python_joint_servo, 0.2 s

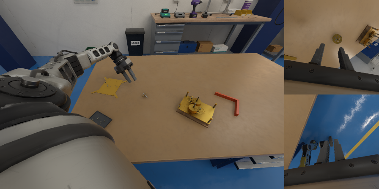R joints 90 63 -79 107 93 -101 43, 419 -299 237, 0 0 -100, 0 -100 0, 14. L joints 51 64 -51 50 113 -89 -1, 457 468 98, 11 -60 -80, 31 -74 60, 37. Torso joints 394. Base. Head 42 45. Camera 100 55 509, 52 48 -71, 67 -74 0
right.servo_j([1.567, 1.108, -1.371, 1.859, 1.630, -1.760, 0.754])
right.gripper.move(0.014)
left.servo_j([0.898, 1.118, -0.893, 0.873, 1.967, -1.549, -0.023])
left.gripper.move(0.037)
torso.move(0.394)
base.move(0.000, 0.000, 0.000)
head.move(0.741, 0.787)

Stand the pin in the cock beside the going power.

right.servo_j([1.565, 1.108, -1.372, 1.859, 1.629, -1.758, 0.754])
left.servo_j([0.891, 1.112, -0.906, 0.848, 2.012, -1.544, 0.101])
left.gripper.move(0.041)
head.move(0.739, 0.787)
